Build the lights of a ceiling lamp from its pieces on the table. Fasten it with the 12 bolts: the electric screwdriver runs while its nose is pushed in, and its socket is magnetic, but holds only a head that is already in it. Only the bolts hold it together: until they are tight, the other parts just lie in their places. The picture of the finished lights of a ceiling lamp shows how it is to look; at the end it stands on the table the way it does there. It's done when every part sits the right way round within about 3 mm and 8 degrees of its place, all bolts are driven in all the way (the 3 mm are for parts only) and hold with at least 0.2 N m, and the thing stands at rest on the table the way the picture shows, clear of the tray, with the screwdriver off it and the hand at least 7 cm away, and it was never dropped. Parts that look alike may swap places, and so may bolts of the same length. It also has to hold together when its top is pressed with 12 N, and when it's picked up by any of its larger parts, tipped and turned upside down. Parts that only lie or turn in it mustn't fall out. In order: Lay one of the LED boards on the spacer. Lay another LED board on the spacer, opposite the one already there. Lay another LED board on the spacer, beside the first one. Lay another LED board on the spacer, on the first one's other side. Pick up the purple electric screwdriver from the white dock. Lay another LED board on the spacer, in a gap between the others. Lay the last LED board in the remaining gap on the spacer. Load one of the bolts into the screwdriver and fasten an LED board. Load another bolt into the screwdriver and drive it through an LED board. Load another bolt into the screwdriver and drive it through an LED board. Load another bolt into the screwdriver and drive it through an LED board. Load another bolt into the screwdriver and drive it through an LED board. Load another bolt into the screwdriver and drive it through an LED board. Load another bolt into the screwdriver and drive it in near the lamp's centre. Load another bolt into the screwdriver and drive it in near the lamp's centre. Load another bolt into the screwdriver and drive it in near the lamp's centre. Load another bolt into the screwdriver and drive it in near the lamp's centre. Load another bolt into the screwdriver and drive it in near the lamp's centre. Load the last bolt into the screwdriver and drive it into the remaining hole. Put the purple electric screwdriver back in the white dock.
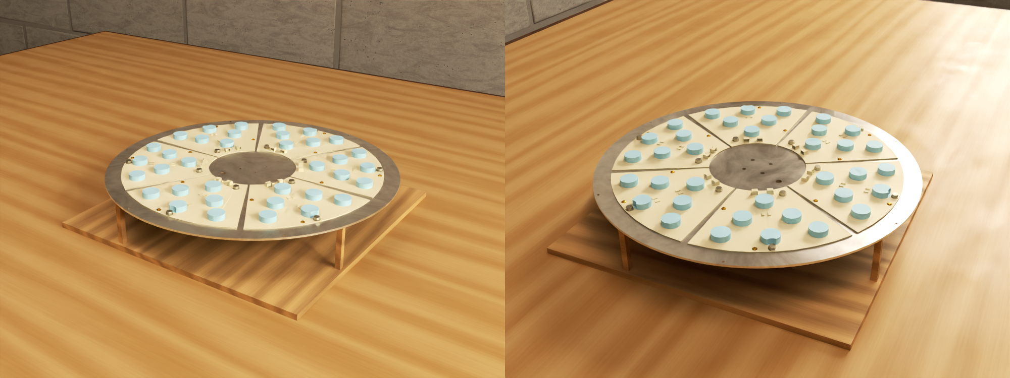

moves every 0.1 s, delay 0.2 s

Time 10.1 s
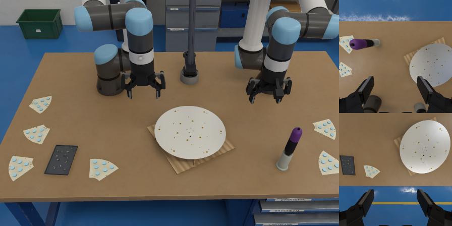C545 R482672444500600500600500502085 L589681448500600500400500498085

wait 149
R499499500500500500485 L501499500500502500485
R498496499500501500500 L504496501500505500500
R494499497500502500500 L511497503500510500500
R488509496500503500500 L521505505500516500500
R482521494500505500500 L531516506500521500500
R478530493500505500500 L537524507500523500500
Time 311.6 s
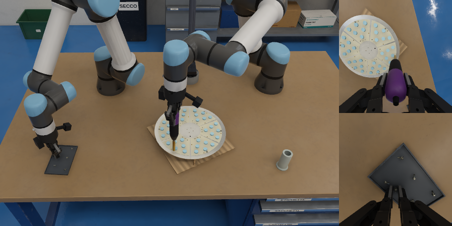C545 R385751442499600499571500429010 L508696441500600500465500406035

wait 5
L500500500
L500502500
L500504500
L500506500
L500506500
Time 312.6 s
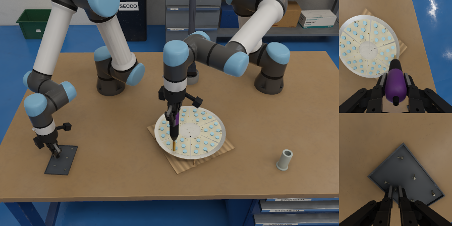C545 R385751442499600499571500429010 L508696441500600499465500406035

hold
L500504500
L500505500
hold
L500505500
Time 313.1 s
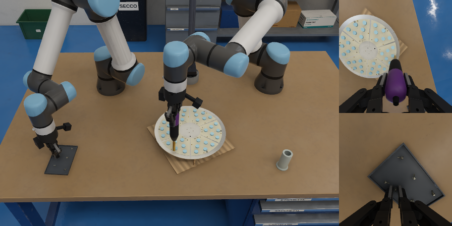C545 R385751442499600499571500429010 L508697441500600500465500406035

L500505500
hold
L500505500
L500506500
hold
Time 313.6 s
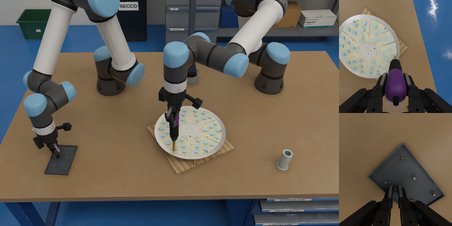C545 R385751442499600499571500429010 L508697441500600500465500406035

L500505500
hold
hold
L500505500
hold
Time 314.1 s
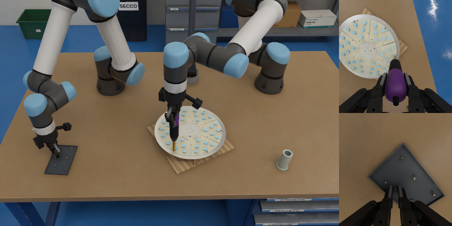C545 R385751442499600499571500429010 L508698441500600500465500406035

L500506500
hold
hold
hold
hold
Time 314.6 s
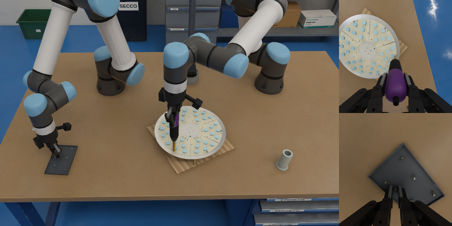C545 R385751442499600499571500429010 L508698441500600500465500406035

hold
hold
L500506500
hold
hold
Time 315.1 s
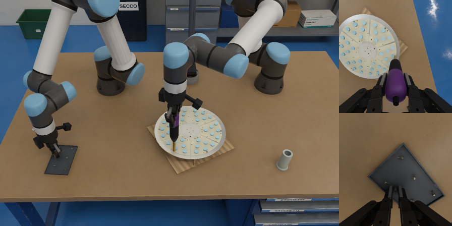C545 R385751442499600499571500429010 L508698441500600500466500406035

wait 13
L500504500
L500502500
L500500500499499500500
L500499500499498500500
L500499500500498500500
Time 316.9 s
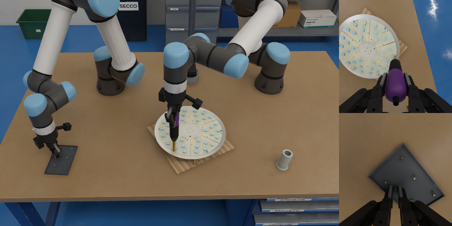C545 R385751442499600499571500429010 L508698441500600500465500406035

L500499500500498500500
L500498500
L500497500
L500496500
L500495500
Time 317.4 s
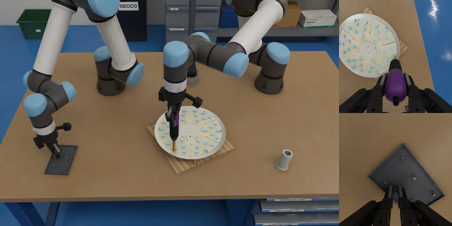C545 R385751442499600499571500429010 L508697441500600499468500405035

L500495500
hold
hold
hold
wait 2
R500500500500500500490
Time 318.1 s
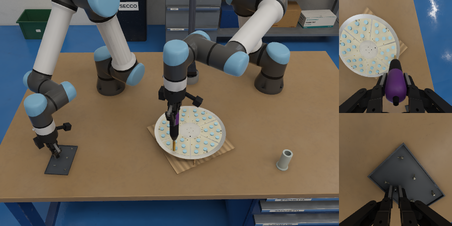C545 R385751442499600499571500429010 L508696441500600499468499405035

hold
hold
hold
R500498500
R501494500
R503493500
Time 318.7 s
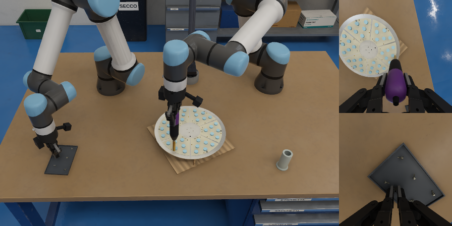C545 R385751442499600499571500429006 L508696441500600499468499405035

R508497499
R510502499501500500500
R506505499
R502506500
R500504500
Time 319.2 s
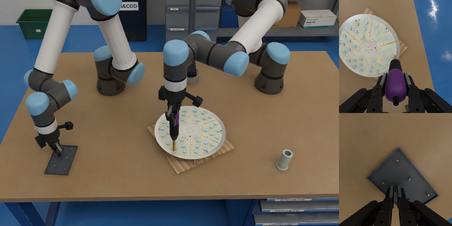C545 R388750442499600500571501429006 L508696441500600499468499405035

hold
hold
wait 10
R500500500500500500514
R500500500500500500503
R500499500
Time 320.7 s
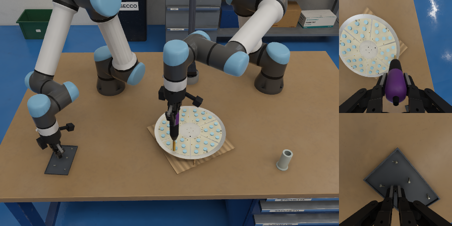C545 R388751441499600500571501429006 L508696441500600499468499405035

R500496500
R499493499
R496493497
R494494495500500499500
R495497494
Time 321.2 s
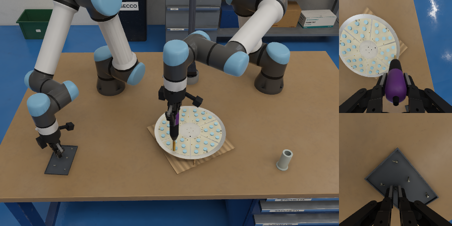C545 R388749441499600500571501429009 L508696441500600499468499405035

R496499495
hold
hold
R500499500500500500503
R500499500500500500503
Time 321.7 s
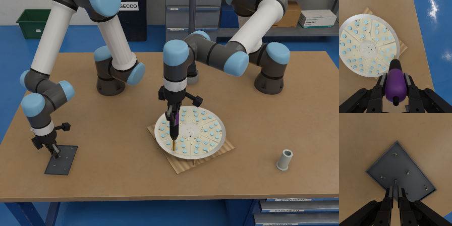C545 R386748439500600500571500429009 L508696441500600499468499405035

R500500500500500500496
hold
hold
hold
hold
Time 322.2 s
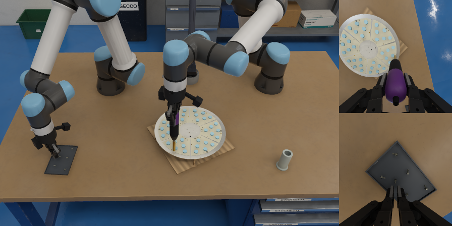C545 R386748439500600500571500429006 L508696441500600499468499405035

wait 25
R500502500500501500500
R500505501499501501500
R500506501499501501500
R500505500500501500500
R500505500
R500504500
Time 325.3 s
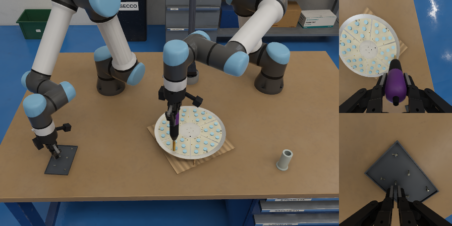C545 R386750439499600499570500428006 L508696441500600499468499405035

R500503500
R500502500
hold
hold
hold
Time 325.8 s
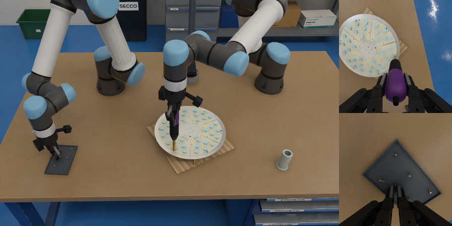C545 R386752439500600499570500428006 L508696441500600499468499405035

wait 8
R501499500
R502499500
R503500500
hold
R501500501
R501500501500500500494
R500500500
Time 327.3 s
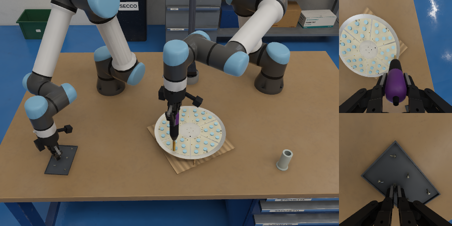C545 R387752439499600499570500428006 L508696441500600499468499405035

hold
hold
hold
hold
hold
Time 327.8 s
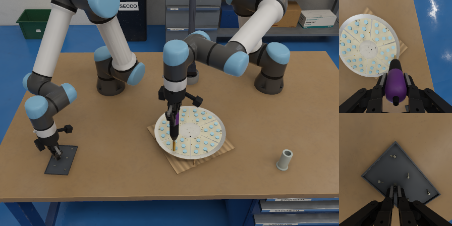C545 R387752439499600499570500428002 L508696441500600499468499405035

hold
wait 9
R500497500 L500496500
R501492500 L500490500
R508486500502500499500 L500480501
R519482501504501496500 L501470502
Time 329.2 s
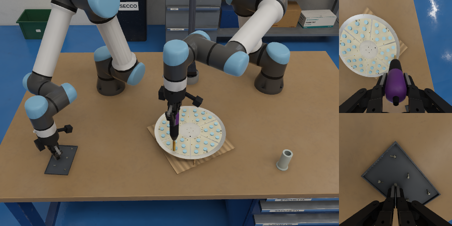C545 R387751439499600499570500428002 L508695441500600499468500405035

R531480501506501493500 L502461504500501501500
R542481502509502491500 L502455506500502501500
R550483502511503489500 L502453506500502500500
R552485502511503487500 L502457505
R553486501511503486500 L503465505500501500500
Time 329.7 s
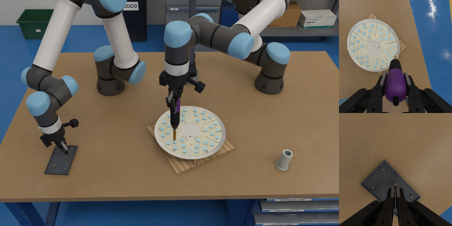C545 R403741440510599510568501426002 L509676443499600499466499406035

R553487501512503486500 L502474504
R552487501512503486500 L501486502500501500500
R553487501511503486500 L500499501
R552486500510503486500 L500505501
R552486501511503485500
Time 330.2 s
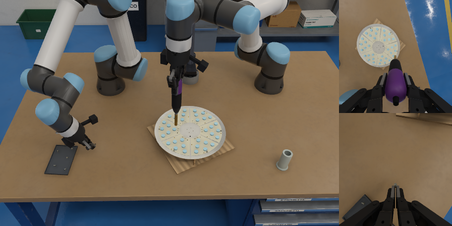C545 R432734441533590528564501423002 L510662445499600499465499406035

R553486501511503485500
R553488501510503485500
R553488500510503485500
R552487500510503485500
R551486501510504485500
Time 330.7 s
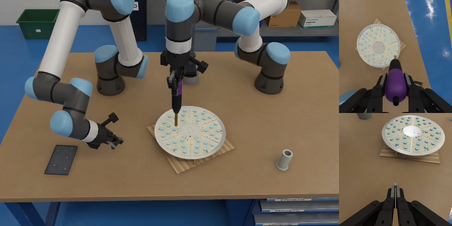C545 R461726441555572542560500420002 L510663445499600499465499406035

R551486501510504486500
R551485501510503485500
R552485502509503485500
R546488503509504486500
R540491504508503487500
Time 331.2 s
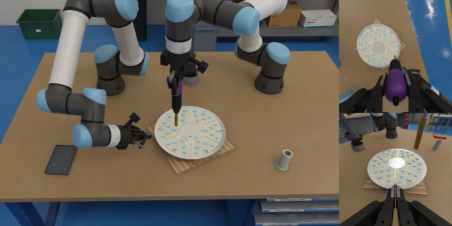C545 R489718442573547550556500417002 L510663445499600499465499406035

R530495504506503489500
R518498504504502493500
R509500503503501496500
hold
hold
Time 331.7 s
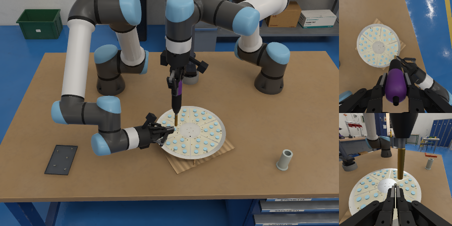C545 R506715445582528551553500415002 L510663445499600499465499406035

hold
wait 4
R500499500498500503500
R500498499495500507500
R499498499493501509500
R499499500493501510500
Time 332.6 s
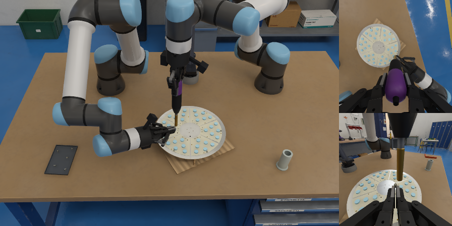C545 R506715445581530550553500415002 L510663445499600499465499406035

R500499500496501507500
R500499500498500503500 L500499500
hold
hold
hold
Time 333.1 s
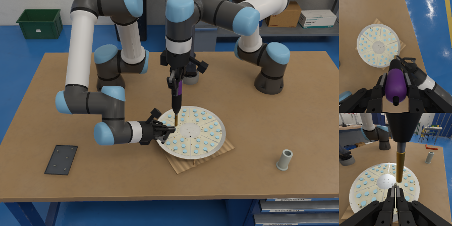C545 R506714444577543547552499415002 L510663445499600499465499406035

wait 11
L499500501
L498502503
L498503504
L498503503
R500499500 L499502502
L500502501
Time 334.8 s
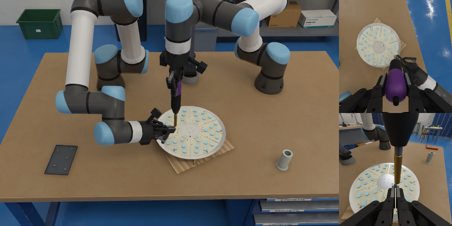C545 R506714444577543547552499415002 L509665446499600499465499406035

L500501500
L500501500
L499501500
L499500499
L498499499
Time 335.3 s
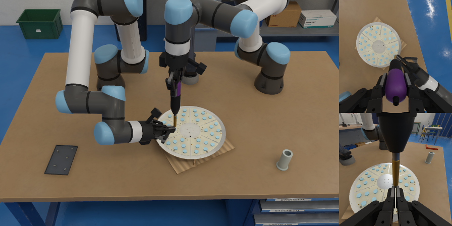C545 R506714444577543547552499415002 L509666447499600499465499406035

L498499499500501500500
L499499500500508501500
R500500500 L501499500499517501500
L501499501499527501500
L500500500500534500500
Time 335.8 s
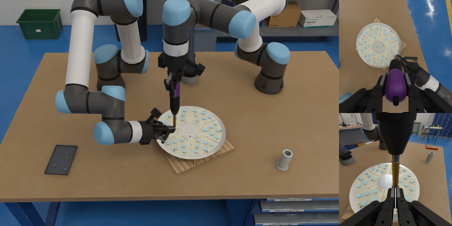C545 R506714444577543547552499415002 L509666446500600499456499410035

L499500500500537500500
L499500501500538500500
L500499501499538500500
L500499501499538500500
L500499500500538500500
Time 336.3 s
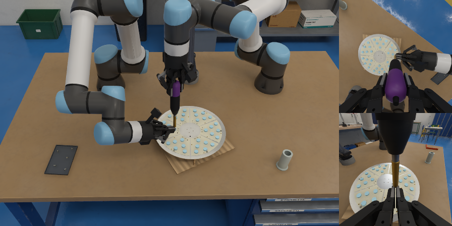C545 R506714444577543547552499415002 L508666447500600499410499457035

L500500500500535500500
L500500500500522500500
hold
L500500500500501500500
hold
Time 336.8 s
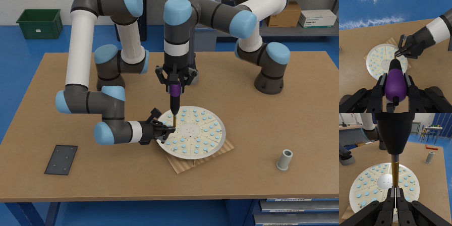C545 R506714444577543547552499415002 L508666447500600500401500511035

hold
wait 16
R500500500500500500514
R500500500500500500508
hold
hold
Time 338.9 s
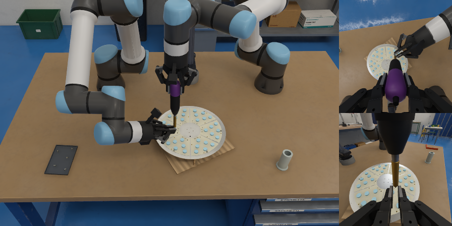C545 R506714444577543547552499415019 L509667447500600500401500511035

L500497500
R496503498 L500493500
R491507496 L501490501
R481511494499498502500 L505491502
R470514494498495503500 L509496504
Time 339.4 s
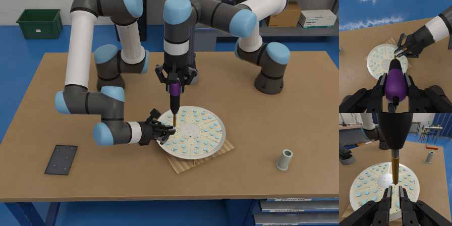C545 R504715444577543547552499415014 L509665447500600500401500511035

R459515496496491506500 L517508508
R453513499494487509494 L525519512
R449512501492484511500 L531527515
R449513502490483511500 L534531516500500500500
R448512502489482511500 L535533516
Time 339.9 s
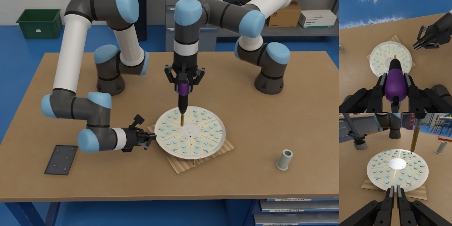C545 R482723442562556555567499426006 L519672452499600499401499511035

R448511503489481511500 L534532515501500500500
R447511503488481510500 L528529513
R447511503487481509500 L520525510
R447511502487481508500 L510518505
R447511502486481508500 L503512502
